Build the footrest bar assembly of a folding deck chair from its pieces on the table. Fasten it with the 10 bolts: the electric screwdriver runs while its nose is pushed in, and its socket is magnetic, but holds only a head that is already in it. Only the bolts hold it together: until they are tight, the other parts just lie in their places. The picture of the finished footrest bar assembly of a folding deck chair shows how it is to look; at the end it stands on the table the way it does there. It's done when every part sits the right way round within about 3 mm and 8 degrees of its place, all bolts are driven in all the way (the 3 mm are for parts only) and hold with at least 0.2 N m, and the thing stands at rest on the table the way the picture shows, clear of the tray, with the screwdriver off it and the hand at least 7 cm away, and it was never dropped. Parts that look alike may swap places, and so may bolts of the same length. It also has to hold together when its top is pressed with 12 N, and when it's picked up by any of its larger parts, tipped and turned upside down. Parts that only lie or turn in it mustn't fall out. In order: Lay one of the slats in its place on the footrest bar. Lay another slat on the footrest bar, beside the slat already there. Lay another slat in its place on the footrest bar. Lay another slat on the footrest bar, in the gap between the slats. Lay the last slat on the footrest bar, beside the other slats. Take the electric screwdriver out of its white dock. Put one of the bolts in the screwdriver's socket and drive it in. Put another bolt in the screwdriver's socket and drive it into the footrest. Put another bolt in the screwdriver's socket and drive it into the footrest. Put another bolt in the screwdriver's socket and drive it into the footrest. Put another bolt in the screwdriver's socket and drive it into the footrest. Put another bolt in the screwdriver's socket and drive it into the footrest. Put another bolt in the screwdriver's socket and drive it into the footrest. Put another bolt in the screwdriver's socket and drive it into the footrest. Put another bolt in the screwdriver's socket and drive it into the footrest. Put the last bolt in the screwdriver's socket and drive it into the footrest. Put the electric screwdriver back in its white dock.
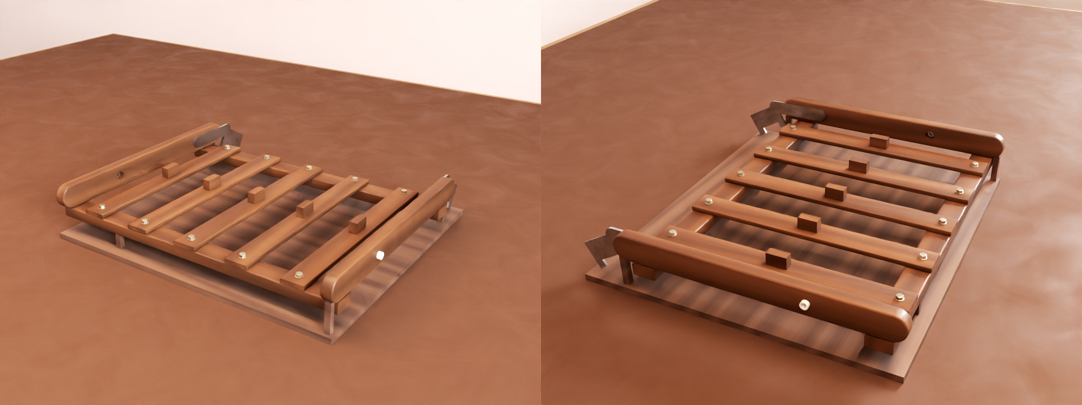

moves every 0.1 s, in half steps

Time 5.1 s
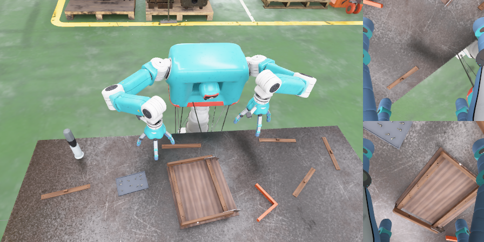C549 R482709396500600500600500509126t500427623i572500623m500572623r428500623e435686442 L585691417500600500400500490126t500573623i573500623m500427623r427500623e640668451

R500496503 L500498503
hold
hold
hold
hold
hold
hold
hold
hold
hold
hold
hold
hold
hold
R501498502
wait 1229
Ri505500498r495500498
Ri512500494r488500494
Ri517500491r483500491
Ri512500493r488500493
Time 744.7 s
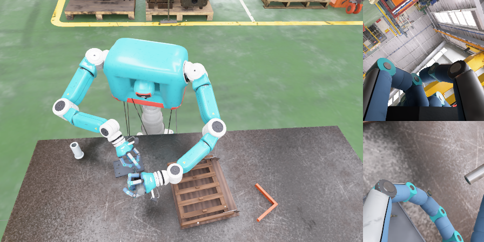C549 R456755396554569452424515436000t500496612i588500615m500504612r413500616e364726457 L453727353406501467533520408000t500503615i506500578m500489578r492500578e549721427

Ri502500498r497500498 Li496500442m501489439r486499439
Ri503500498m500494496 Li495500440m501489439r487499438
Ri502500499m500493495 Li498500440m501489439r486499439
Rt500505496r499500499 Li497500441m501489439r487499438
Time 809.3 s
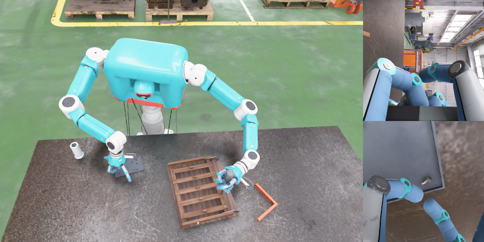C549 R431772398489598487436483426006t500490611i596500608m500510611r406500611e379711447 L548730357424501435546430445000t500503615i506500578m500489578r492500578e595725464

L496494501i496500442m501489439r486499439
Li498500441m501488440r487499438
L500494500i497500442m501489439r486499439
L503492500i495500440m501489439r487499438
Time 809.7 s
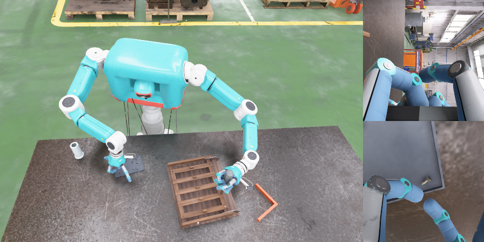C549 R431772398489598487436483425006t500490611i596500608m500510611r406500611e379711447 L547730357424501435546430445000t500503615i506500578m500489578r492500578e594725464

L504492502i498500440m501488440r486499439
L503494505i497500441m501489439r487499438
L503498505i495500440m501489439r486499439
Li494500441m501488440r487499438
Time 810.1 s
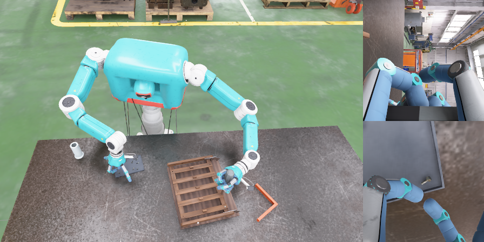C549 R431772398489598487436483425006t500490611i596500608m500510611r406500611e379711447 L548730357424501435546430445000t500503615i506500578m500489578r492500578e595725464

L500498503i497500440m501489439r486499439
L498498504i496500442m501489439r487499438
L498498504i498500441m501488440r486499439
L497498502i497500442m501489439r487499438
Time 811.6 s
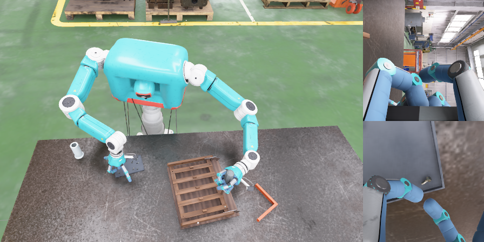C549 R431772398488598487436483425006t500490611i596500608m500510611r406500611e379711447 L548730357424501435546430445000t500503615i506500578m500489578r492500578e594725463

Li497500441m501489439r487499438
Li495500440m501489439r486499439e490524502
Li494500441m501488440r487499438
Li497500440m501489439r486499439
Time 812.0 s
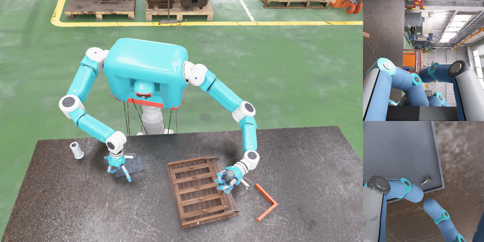C549 R431772398488598487436483426006t500490611i596500608m500510611r406500611e379711447 L548730357424501435546430445000t500503615i506500578m500489578r492500578e593728464

Li496500442m501489439r487499438
Li498500441m501488440r486499439
Li497500442m501489439r487499438
Li495500440m501489439r486499439
Li498500440m501488440r487499438
Li497500441m501489439r486499439
Li495500440m501489439r487499438
Li494500441m501488440r486499439
Li497500440m501489439r487499438
Li496500442m501489439r486499439
Li498500441m501488440r487499438
Li497500442m501489439r486499439
Li495500440m501489439r487499438
Li498500440m501488440r486499439
Li497500441m501489439r487499438
Li495500440m501489439r486499439
Li494500441m501488440r487499438
Li497500440m501489439r486499439
Li496500442m501489439r487499438
Li498500441m501488440r486499439
Li497500442m501489439r487499438
Li495500440m501489439r486499439
Li498500440m501488440r487499438
Li497500441m501489439r486499439
Li495500440m501489439r487499438
Li494500441m501488440r486499439
Li497500440m501489439r487499438
Li496500442m501489439r486499439
Li498500441m501488440r487499438
Li497500442m501489439r486499439
Li495500440m501489439r487499438
Li498500440m501488440r486499439
Li497500441m501489439r487499438
Li495500440m501489439r486499439
Li494500441m501488440r487499438
Li497500440m501489439r486499439
Li496500442m501489439r487499438
Li498500441m501488440r486499439
Li497500442m501489439r487499438
Li495500440m501489439r486499439
Li498500440m501488440r487499438
Li497500441m501489439r486499439
Li495500440m501489439r487499438
Li494500441m501488440r486499439
Li497500440m501489439r487499438
Li496500442m501489439r486499439
Li498500441m501488440r487499438
Li497500442m501489439r486499439
Li495500440m501489439r487499438
Li498500440m501488440r486499439
Li497500441m501489439r487499438
Li495500440m501489439r486499439
L501496504i494500441m501488440r487499438
L500496503i497500440m501489439r486499439
L497496502i496500442m501489439r487499438
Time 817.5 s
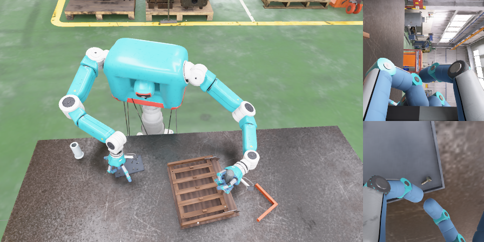C549 R431772398489598487436483426006t500490611i596500608m500510611r406500611e379711447 L548730357424501435546430445000t500503615i506500578m500489578r492500578e593728464

L496496501i498500441m501488440r486499439
L496496501i497500442m501489439r487499438
Li495500440m501488439r486499439
L501494504i498500440m501488440r487499438
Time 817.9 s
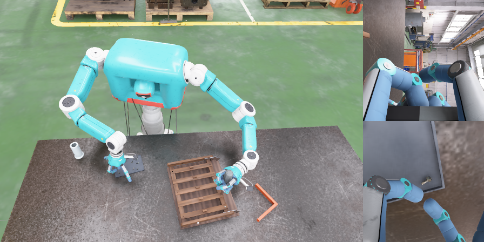C549 R431772398489598487436483426006t500490611i596500608m500510611r406500611e379711447 L547730357424502435545430445000t500503615i506500578m500489578r492500578e593728464

L503494505i497500441m501489439r486499439
L505494504i495500440m501488439r487499438
Li494500441m501488440r486499439
L504494502i497500440m501489439r487499438
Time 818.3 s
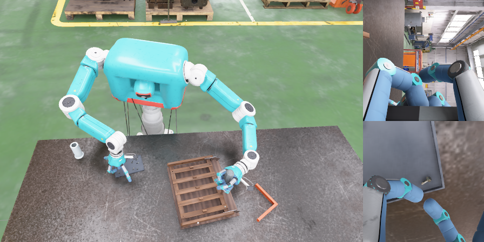C549 R431772398489598487436483425006t500490611i596500608m500510611r406500611e379711447 L548730357424501435546430445000t500503615i506500578m500489578r492500578e593728464

L503496500i496500442m501489439r486499439
L499496498i498500441m501488440r487499438
Li497500442m501489439r486499439
L496496501i495500440m501488439r487499438
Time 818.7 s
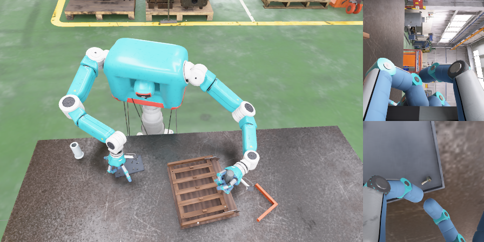C549 R431772398489598487436483426006t500490611i596500608m500510611r406500611e379711447 L548730357424501435546430445000t500503615i506500578m500489577r492500578e593728463

L496496501i498500440m501488440r486499439
L497496502i497500441m501489439r487499438
L500496503i495500440m501488439r486499439
L502494503i494500441m501488440r487499438
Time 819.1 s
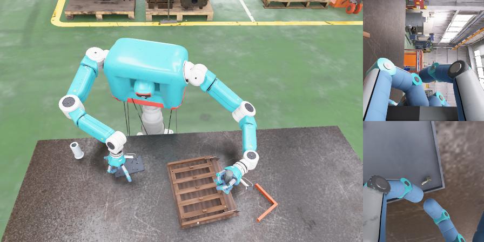C549 R431772398488598487436483426006t500490611i596500608m500510611r406500611e379711447 L547730357424502435545430445000t500503615i506500578m500489578r492500578e593728463

L504494502i497500440m501489439r486499439
L503494500i496500442m501489439r487499438
Li498500441m501488440r486499439
Li497500442m501489439r487499438
Li495500440m501488439r486499439
Li498500440m501488440r487499438
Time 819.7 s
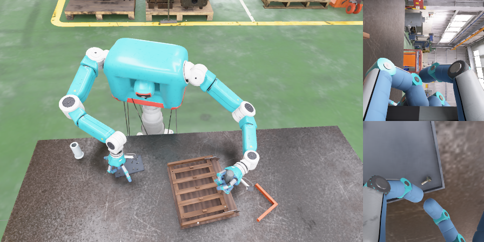C549 R431772398489598487436483425006t500490611i596500608m500510611r406500611e379711447 L548730356424501435546430445000t500503615i506500578m500489578r492500578e593728463

Li497500441m501489439r486499439
Li495500440m501488439r487499438
Li494500441m501488440r486499439e494514502
Li497500440m501489439r487499438
Li496500442m501489439r486499439
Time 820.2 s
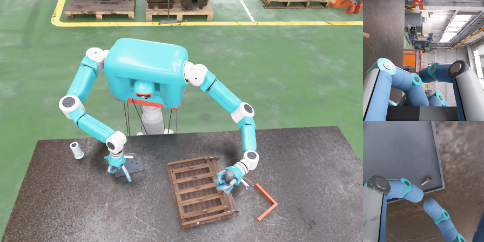C549 R431772398488598487436483425006t500490611i596500608m500510611r406500611e379711447 L548730356424501435546430445000t500503615i506500578m500489578r492500578e592730464

Li498500441m501488440r487499438
Li497500442m501489439r486499439
Li495500440m501488439r487499438
Li498500440m501488440r486499439
Li497500441m501489439r487499438
Li495500440m501488439r486499439
Li494500441m501488440r487499438
Li497500440m501489439r486499439
Li496500442m501488439r487499438
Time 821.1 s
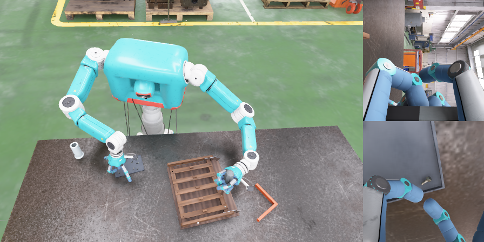C549 R431772398488598487436483426006t500490611i596500608m500510611r406500611e379711447 L548730356424501435546430445000t500503615i506500578m500489578r492500578e592730464

Li498500441m501488440r486499439
Li497500442m501489439r487499438
Li495500440m501488439r486499439
Li498500440m501488440r487499438
Li497500441m501489439r486499439
Li495500440m501488439r487499438
Li494500441m501488440r486499439
Li497500440m501489439r487499438
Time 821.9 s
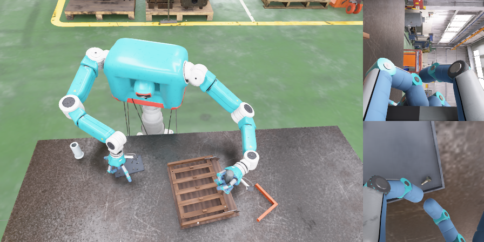C549 R431772398488598487436483426006t500490611i596500608m500510611r406500611e379711447 L548730356424501435546430445000t500503615i506500578m500489577r492500578e592730464

Li496500442m501488439r486499439
Li498500441m501488440r487499438
Li497500442m501489439r486499439
Li495500440m501488439r487499438
Li498500440m501488440r486499439
Li497500441m501489439r487499438
Li495500440m501488439r486499439
Li494500441m501488440r487499438
Li497500440m501489439r486499439
Li496500442m501488439r487499438
Li498500441m501488440r486499439
Li497500442m501489439r487499438
Li495500440m501488439r486499439
Li498500440m501488440r487499438
Li497500441m501489439r486499439
Li495500440m501488439r487499438
Li494500441m501488440r486499439
Li497500440m501489439r487499438
Li496500442m501488439r486499439
Li498500441m501488440r487499438
Li497500442m501489439r486499439
Li495500440m501488439r487499438
Li498500440m501488440r486499439
Li497500441m501489439r487499438
Li495500440m501488439r486499439
Li494500441m501488440r487499438
Li497500440m501489439r486499439
Li496500442m501488439r487499438
Li498500441m501488440r486499439
Li497500442m501489439r487499438
Li495500440m501488439r486499439
Li498500440m501488440r487499438
Li497500441m501489439r486499439
Li495500440m501488439r487499438
Li494500441m501488440r486499439
Li497500440m501489439r487499438
Li496500442m501488439r486499439
Li498500441m501488440r487499438
Li497500442m501489439r486499439
Li495500440m501488439r487499438
Li498500440m501488440r486499439
Li497500441m501489439r487499438
L500492500i495500440m501488439r486499439
L501488502i494500441m501488440r487499438
L501480502i497500440m501489439r486499439
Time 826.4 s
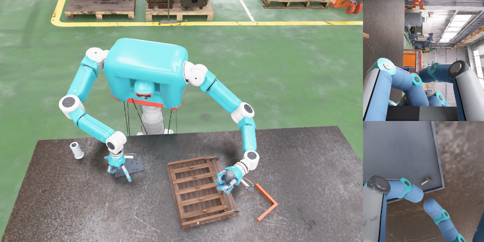C549 R431772398488598487436483425006t500490611i596500608m500510611r406500611e379711447 L548730356424501435546430445000t500503615i506500578m500489578r492500578e592730463

L501472504i496500442m501488439r487499438
L498470504i498500441m501488440r486499439
L496472501500500497500i497500442m501489439r487499438
L490478500500498490500i495500440m501488439r486499439
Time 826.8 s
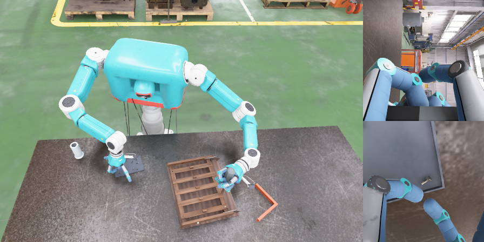C549 R431772398488598487436483425006t500490611i596500608m500510611r406500611e379711447 L547725356424501435546430445000t500503615i506500578m500489577r492500578e593727463

L482486503502500482500i498500440m501488440r487499438
L473496504503500476500i497500441m501489439r486499439
L465508502503500469500i495500440m501488439r487499438
L462516502503500466500i494500441m501488440r486499439
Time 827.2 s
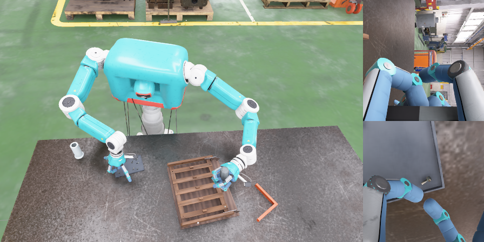C549 R431772398488598487436483426006t500490611i596500608m500510611r406500611e379711447 L542725356425515435533424444000t500503615i506500578m500489578r492500578e596720462

L467516501504500468500i497500440m501489439r487499438
L474510501503500473500i496500442m501488439r486499439
L481506501502500482500i498500441m501488440r487499438
L490502502502500489500i497500442m501489439r486499439
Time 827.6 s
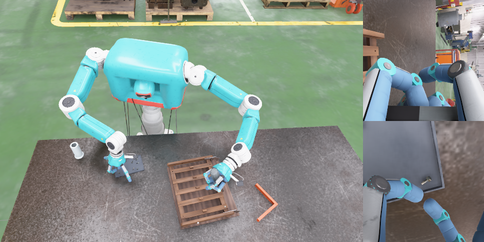C549 R431772398488598487436483426006t500490611i596500608m500510611r406500611e379711447 L536729356430530435519420443000t500503615i506500578m500489577r492500578e596712459

Li495500440m501488439r487499438
Li498500440m501488440r486499439
Li497500441m501489439r487499438
Li495500440m501488439r486499439
Li494500441m501488440r487499438
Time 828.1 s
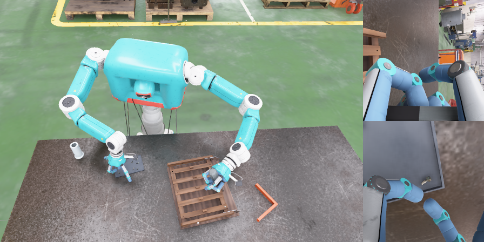C549 R431772398488598487436483425006t500490611i596500608m500510611r406500611e379711447 L535730356430531436517420442000t500503615i506500578m500489577r492500578e596711459

Li497500440m501489439r486499439
Li496500442m501488439r487499438
Li498500441m501488440r486499439
Li497500442m501489439r487499438
Li495500440m501488439r486499439
Li498500440m501488440r487499438
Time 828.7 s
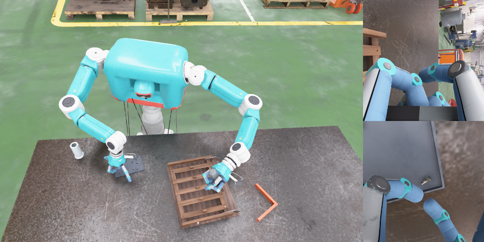C549 R431772398488598487436483426006t500490611i596500608m500510611r406500611e379711447 L535730356430531436517420442000t500503615i506500578m500489577r492500578e596711459

Li497500441m501489439r486499439
Li495500440m501488439r487499438
Li494500441m501488440r486499439
Li497500440m501489439r487499438
Li496500442m501488439r486499439
Li498500441m501488440r487499438
Li497500442m501489439r486499439
Li495500440m501488439r487499438
Li498500440m501488440r486499439
Li497500441m501489439r487499438
Li495500440m501488439r486499439
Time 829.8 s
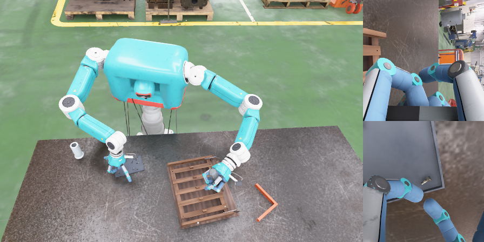C549 R431772398488598487436483426006t500490611i596500608m500510611r406500611e379711447 L535730356430531436517420442000t500503615i506500578m500489577r492500578e596711459

Li494500441m501488440r487499438
Li497500440m501489439r486499439
Li496500442m501488439r487499438
Li498500441m501488440r486499439
Li497500442m501489439r487499438
Li495500440m501488439r486499439
Li498500440m501488440r487499438
Li497500441m501489439r486499439
Li495500440m501488439r487499438
Li494500441m501488440r486499439
Li497500440m501489439r487499438
Li496500442m501488439r486499439
Li498500441m501488440r487499438
Li497500442m501489439r486499439
Li495500440m501488439r487499438
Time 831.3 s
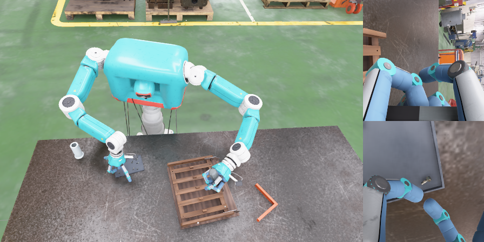C549 R431772398488598487436483426006t500490611i596500608m500510611r406500611e379711447 L535730356430531436517420442000t500503615i506500578m500489577r492500578e596711459

Li498500440m501488440r486499439
Li497500441m501489439r487499438
Li495500440m501488439r486499439
Li494500441m501488440r487499438
Li497500440m501489439r486499439
Li496500442m501488439r487499438
Li498500441m501488440r486499439
Li497500442m501489439r487499438
Li495500440m501488439r486499439
Li498500440m501488440r487499438
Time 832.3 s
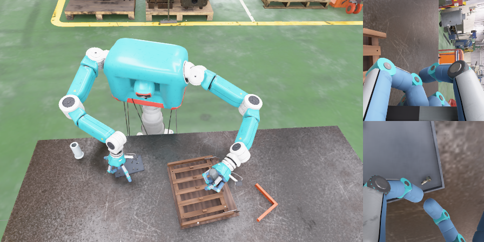C549 R431772398488598487436483426006t500490611i596500608m500510611r406500611e379711447 L535730356430531436517420442000t500503615i506500578m500489577r492500578e596711459

Li497500441m501489439r486499439
Li495500440m501488439r487499438
Li494500441m501488440r486499439
Li497500440m501489439r487499438
Li496500442m501488439r486499439
Li498500441m501488440r487499438
Li497500442m501489439r486499439
Li495500440m501488439r487499438
Li498500440m501488440r486499439
Li497500441m501489439r487499438
Li495500440m501488439r486499439
L502494503501500502500i494500441m501488440r487499438
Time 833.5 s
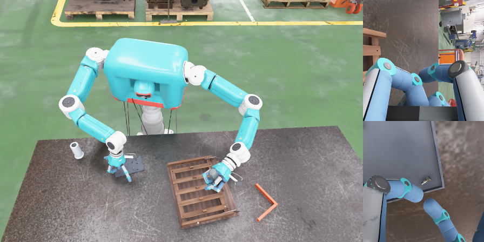C549 R431772398488598487436483425006t500490611i596500608m500510611r406500611e379711447 L535729356430531436517420442000t500503615i506500578m500489577r492500578e596711459

L510492503500500507500i497500440m501489439r486499439
L519490506499500516500i496500442m501488439r487499438
L530486508497500524500i498500441m501488440r486499439
L537486508497500531500i497500442m501489439r487499438
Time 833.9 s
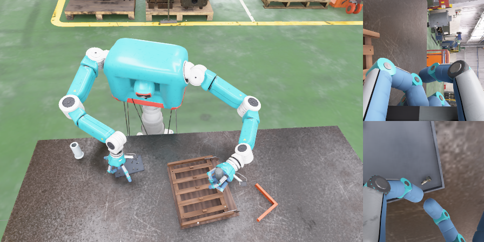C549 R431772398489598487436483425006t500490611i596500608m500510611r406500611e379711447 L540728357426520435529423444000t500503615i506500578m500489577r492500578e596716461

L542490505498500536500i495500440m501488439r486499439
L538496502497500531500i498500440m501488440r487499438
L528500505499500523500i497500441m501489439r486499439
L516502506499500513500i495500440m501488439r487499438
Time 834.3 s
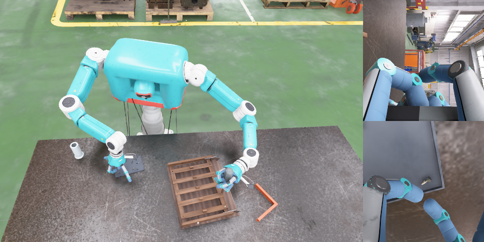C549 R431772398488598487436483425006t500490611i596500608m500510611r406500611e379711447 L547728357424502435545430445000t500503615i506500578m500489577r492500577e594728464

L507504503i494500441m501488440r486499439
L501502502501500502500i497500440m501489439r487499438
Li496500442m501488439r486499439
Li498500441m501488440r487499438
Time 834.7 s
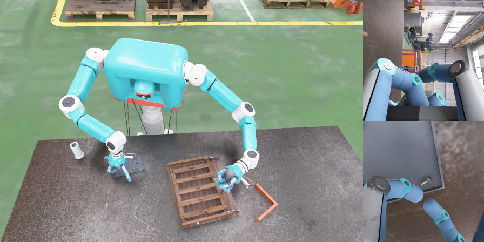C549 R431772398488598487436483426006t500490611i596500608m500510611r406500611e379711447 L548729357424501435546431445000t500503615i506500578m500489577r492500577e593730465

Li497500442m501489439r486499439
Li495500440m501488439r487499438
Li498500440m501488440r486499440
Li497500441m501489439r487499438
Li495500440m501488439r486499440
Li494500441m501488440r487499438
Li497500440m501489439r486499440
Li496500442m501488439r487499438
Li498500441m501488440r486499440
Li497500442m501489439r487499438
Li495500440m501488439r486499440
Li498500440m501488440r487499438
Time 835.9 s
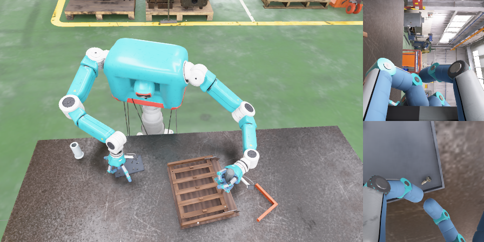C549 R431772398488598487436483426006t500490611i596500608m500510611r406500611e379711447 L548729357424501435546431445000t500503615i506500578m500489577r492500577e593730465

Li497500441m501489439r486499440
Li495500440m501488439r487499438
Li494500441m501488440r486499440
Li497500440m501489439r487499438
Li496500442m501488439r486499440
Li498500441m501488440r487499438
Li497500442m501489439r486499440
Li495500440m501488439r487499438
Li498500440m501488440r486499440
Li497500441m501489439r487499438
Li495500440m501488439r486499440
Li494500441m501488440r487499438
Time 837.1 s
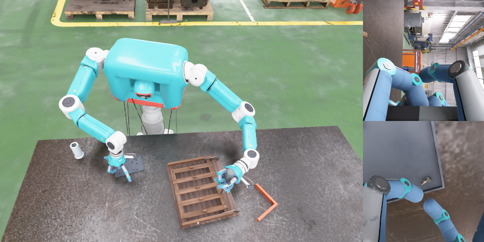C549 R431772398488598487436483426006t500490611i596500608m500510611r406500611e379711447 L548729357424501435546431445000t500503615i506500578m500489577r492500577e593730465

Li497500440m501489439r486499440
Li496500442m501488439r487499438
Li498500441m501488440r486499440
Li497500442m501489439r487499438
L500496500i495500440m501488439r486499440
L497498500i498500440m501488440r487499438
L497498500i497500441m501489439r486499440
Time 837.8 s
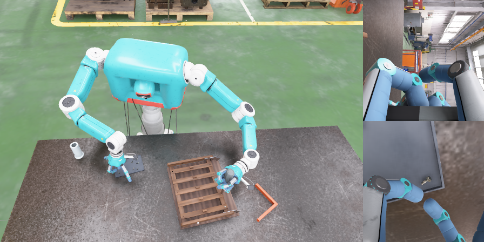C549 R431772398489598487436483426006t500490611i596500608m500510611r406500611e379711447 L548729357424501435546431445000t500503615i506500578m500489577r492500577e593730464

L497496500i495500440m501488439r487499438
L498496501i494500441m501488440r486499440
L500500503i497500440m501489439r487499438
L500500503i496500442m501488439r486499440
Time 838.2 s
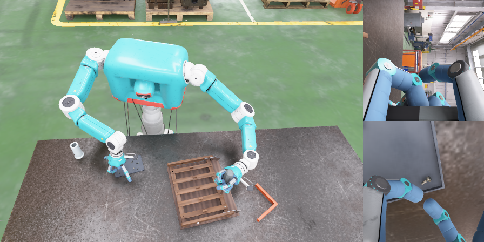C549 R431772398489598487436483425006t500490611i596500608m500510611r406500611e379711447 L547730357424501435546431445000t500503615i506500578m500489577r492500577e592730464

L501500502i498500441m501488440r487499438
L500500500i497500442m501489439r486499440
L500500500i495500440m501488439r487499438
L501496502i498500440m501488440r486499440
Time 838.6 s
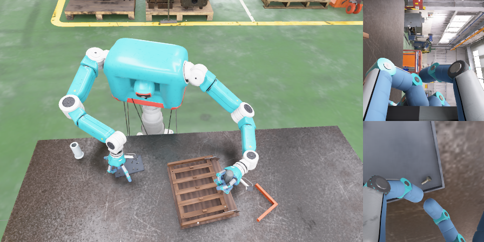C549 R431772398489598487436483426006t500490611i596500608m500510611r406500611e379711447 L547730356424501435546431445000t500503615i506500578m500489577r492500577e592730464

L501496504i497500441m501489439r487499438
Li495500440m501488439r486499440
L500492503i494500441m501488440r487499438
Li497500440m501489439r486499440
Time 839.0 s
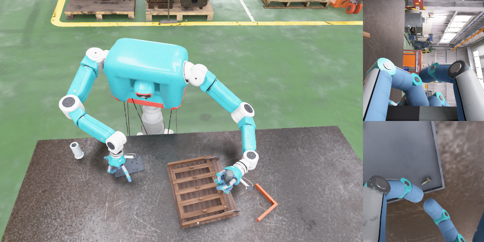C549 R431772398488598487436483425006t500490611i596500608m500510611r406500611e379711447 L547730357424501435546431445000t500503615i506500578m500489577r492500577e592730464

Li496500442m501488439r487499438
Li498500441m501488440r486499440
Li497500442m501489439r487499438
Li495500440m501488439r486499440
Li498500440m501488440r487499438
Li497500441m501489439r486499440
Li495500440m501488439r487499438
Li494500441m501488440r486499440
Li497500440m501489439r487499438
Li496500442m501488439r486499440
Li498500441m501488440r487499438
Li497500442m501489439r486499440
Li495500440m501488439r487499438
Li498500440m501488440r486499440
Li497500441m501489439r487499438
Li495500440m501488439r486499440
Li494500441m501488440r487499438
Li497500440m501489439r486499440
Li496500442m501488439r487499438
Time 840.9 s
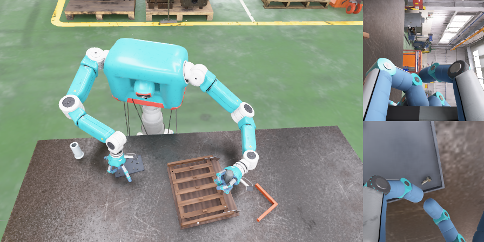C549 R431772398488598487436483426006t500490611i596500608m500510611r406500611e379711447 L547730357424501435546431445000t500503615i506500578m500489577r492500577e592730464

Li498500441m501488440r486499440
Li497500442m501489439r487499438
Li495500440m501488439r486499440
Li498500440m501488440r487499438
Li497500441m501489439r486499440
Li495500440m501488439r487499438
Li494500441m501488440r486499440
Li497500440m501489439r487499438
Li496500442m501488439r486499440
Li498500441m501488440r487499438
Li497500442m501489439r486499440
Li495500440m501488439r487499438
Li498500440m501488440r486499440
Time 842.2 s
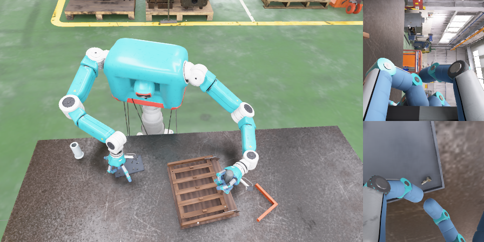C549 R431772398488598487436483425006t500490611i596500608m500510611r406500611e379711447 L547730357424501435546431445000t500503615i506500578m500489577r492500577e592730464

Li497500441m501489439r487499438
Li495500440m501488439r486499440
Li494500441m501488440r487499438
Li497500440m501489439r486499440
Li496500442m501488439r487499438
Li498500441m501488440r486499440
Li497500442m501489439r487499438
Li495500440m501488439r486499440
Li498500440m501488440r487499438
Li497500441m501489439r486499440
Li495500440m501488439r487499438
Li494500441m501488440r486499440
Li497500440m501489439r487499438
Li496500442m501488439r486499440
Li498500441m501488440r487499438
Li497500442m501489439r486499440
Li495500440m501488439r487499438
Li498500440m501488440r486499440
Li497500441m501489439r487499438
L500496503i495500440m501488439r486499440
L500498503i494500441m501488440r487499438
Li497500440m501489439r486499440
L502498503i496500442m501488439r487499438
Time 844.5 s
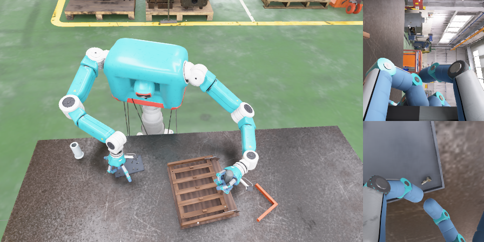C549 R431772398488598487436483426006t500490611i596500608m500510611r406500611e379711447 L547731357424501435546431445000t500503615i506500578m500489577r492500577e592731464

Li498500441m501488440r486499440
L504498502i497500442m501489439r487499438
Li495500440m501488439r486499440
L501496504i498500440m501488440r487499438
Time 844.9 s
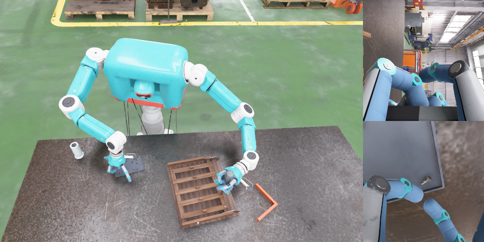C549 R431772398489598487436483425006t500490611i596500608m500510611r406500611e379711447 L548731357424501435546431445000t500503615i506500578m500489577r492500577e592731464

L498496504i497500441m501489439r486499440
Li495500440m501488439r487499438
L497498502500500497500i494500441m501488440r486499440
L496498501i497500440m501489439r487499438
